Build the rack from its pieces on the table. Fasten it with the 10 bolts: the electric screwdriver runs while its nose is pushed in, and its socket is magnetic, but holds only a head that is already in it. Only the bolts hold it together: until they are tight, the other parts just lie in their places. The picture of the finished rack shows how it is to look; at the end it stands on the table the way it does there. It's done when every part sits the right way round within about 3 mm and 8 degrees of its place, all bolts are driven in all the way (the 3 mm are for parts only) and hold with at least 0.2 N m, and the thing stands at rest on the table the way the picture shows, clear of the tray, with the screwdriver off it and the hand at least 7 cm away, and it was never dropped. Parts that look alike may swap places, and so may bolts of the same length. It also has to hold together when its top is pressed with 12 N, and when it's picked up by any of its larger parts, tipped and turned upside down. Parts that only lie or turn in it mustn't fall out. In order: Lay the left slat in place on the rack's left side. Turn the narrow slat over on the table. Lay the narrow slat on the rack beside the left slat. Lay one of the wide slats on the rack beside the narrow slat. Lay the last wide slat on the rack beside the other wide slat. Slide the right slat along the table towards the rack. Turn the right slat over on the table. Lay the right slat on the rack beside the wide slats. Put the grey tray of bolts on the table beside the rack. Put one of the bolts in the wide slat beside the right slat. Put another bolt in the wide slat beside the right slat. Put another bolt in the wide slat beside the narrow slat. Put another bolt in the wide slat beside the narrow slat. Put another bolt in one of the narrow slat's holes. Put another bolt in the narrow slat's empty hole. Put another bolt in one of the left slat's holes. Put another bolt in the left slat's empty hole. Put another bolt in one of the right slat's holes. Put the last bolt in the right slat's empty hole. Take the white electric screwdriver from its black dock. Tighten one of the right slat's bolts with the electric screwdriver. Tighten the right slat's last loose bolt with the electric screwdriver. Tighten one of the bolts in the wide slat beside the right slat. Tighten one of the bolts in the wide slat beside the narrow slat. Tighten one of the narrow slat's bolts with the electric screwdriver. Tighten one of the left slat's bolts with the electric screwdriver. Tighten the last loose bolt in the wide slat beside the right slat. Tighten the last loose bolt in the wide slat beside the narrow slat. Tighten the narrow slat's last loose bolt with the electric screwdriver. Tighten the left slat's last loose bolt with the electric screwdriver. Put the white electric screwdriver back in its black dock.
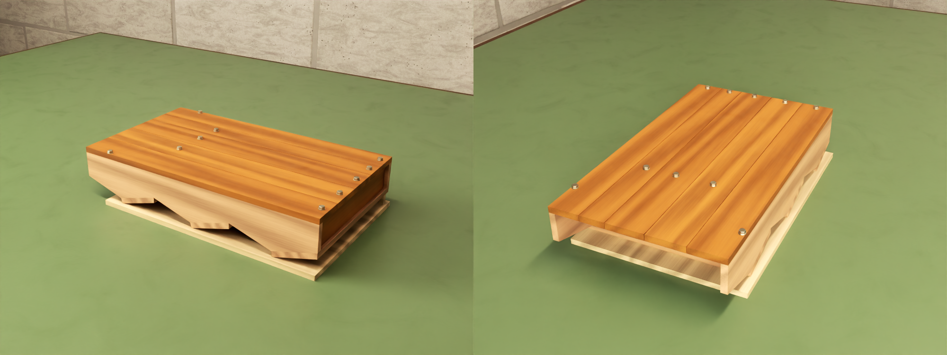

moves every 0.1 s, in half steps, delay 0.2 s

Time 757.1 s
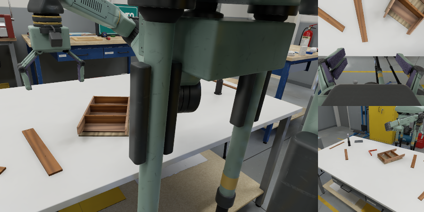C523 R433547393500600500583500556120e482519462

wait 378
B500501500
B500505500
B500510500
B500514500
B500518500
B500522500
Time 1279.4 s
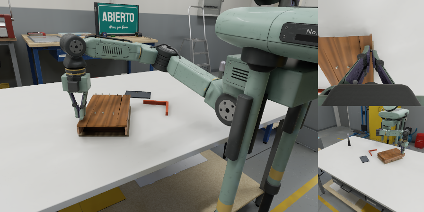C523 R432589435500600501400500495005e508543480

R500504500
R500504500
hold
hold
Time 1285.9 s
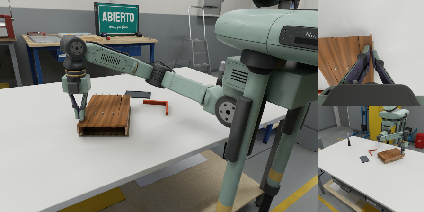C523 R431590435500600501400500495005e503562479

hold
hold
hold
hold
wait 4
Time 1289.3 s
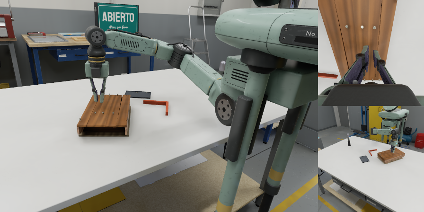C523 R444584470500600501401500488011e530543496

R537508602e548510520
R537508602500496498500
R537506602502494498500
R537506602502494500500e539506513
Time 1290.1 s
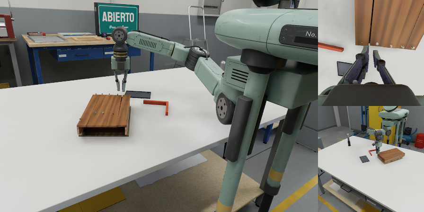C523 R460587513500600499402500480011e548548503

R537506602502496500500
R537512604502496500500
R535522601500494500500
R528534589502494500500e490510499
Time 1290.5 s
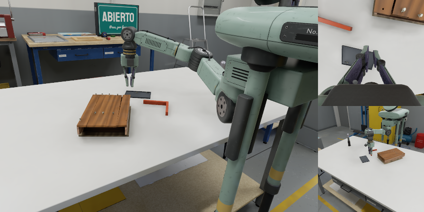C523 R468588535500600499403500476011e550549504

R522552568502496498500
R514560545
R506556523
R503542510
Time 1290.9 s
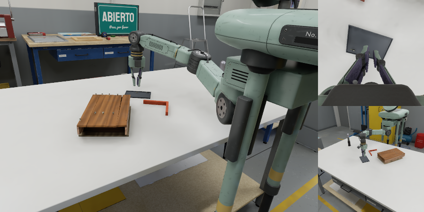C523 R473596551501600499404500473011e548553504

R500522502
hold
hold
hold
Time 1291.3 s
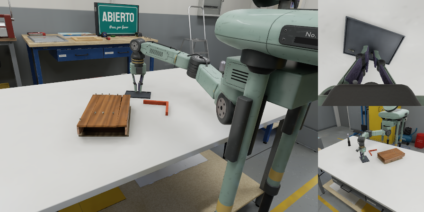C523 R474604554501600500404501473011e549557505

hold
R500500500
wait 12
R500506500500504502500
R498512498500510502500
R498514498500510502500
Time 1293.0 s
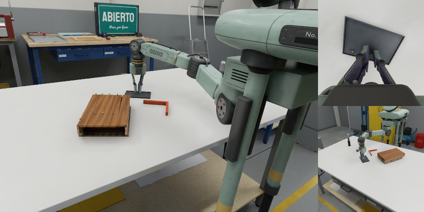C523 R474604554500600500403500474011e549557505

R498512498
R500508500500500500500
R500504500500500500489
R500502500500500500500
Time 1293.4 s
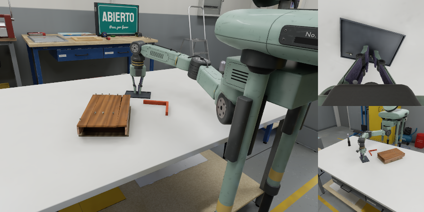C523 R474607553499600500402499478011e550558505

hold
hold
hold
hold
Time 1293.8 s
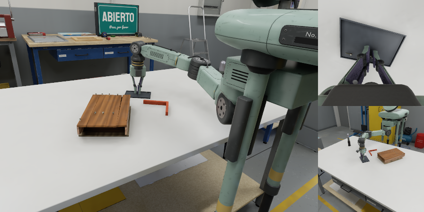C523 R474607553499600500402499478006e550558505

hold
hold
hold
hold
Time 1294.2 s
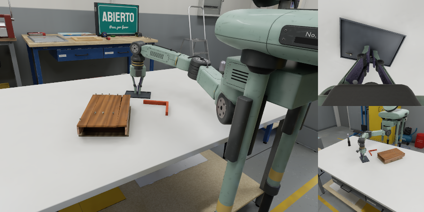C523 R474607553499600500402499478006e550558505

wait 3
Re480582500
hold
R504506502
hold
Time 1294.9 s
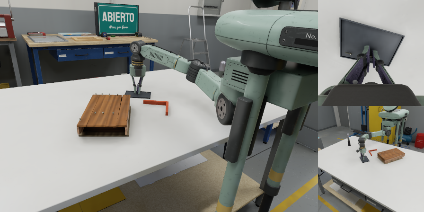C523 R473607553499600500403499478006e548568505

hold
hold
hold
hold
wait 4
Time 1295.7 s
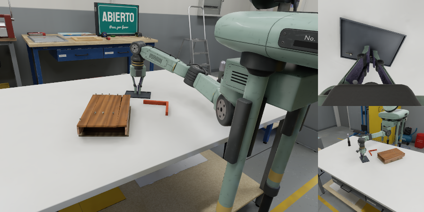C523 R474607553499600500402499478006e547569505

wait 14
R500488498
R499474494
R492462471500506500500e506474501
R487458447500514500500e516462501
R483462424500520498500e524452502
R480466410498524498500e524442500
